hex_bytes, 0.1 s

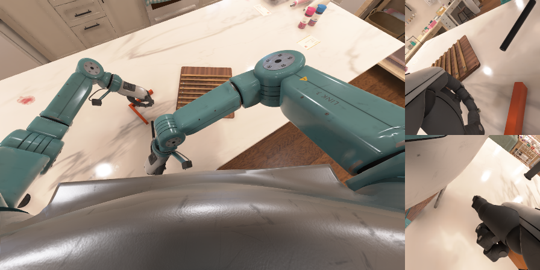R -136 520 71, 18 98 -5, -90 14 -42, 0, tips 55 100 78, 22 40 59, 5 36 62. L -254 523 354, 7 100 0, -99 7 -9, 0, tips 18 -40 106, 20 -52 107, 7 -44 64. Base. Head -4 68. Camera 549, 0 93 38, 100 0 0

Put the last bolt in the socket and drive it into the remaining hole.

800800800800800800FFF8008008008008008008008008007FD7FF7F2800800800FFF8008008008008008008007F37F0800800800800800
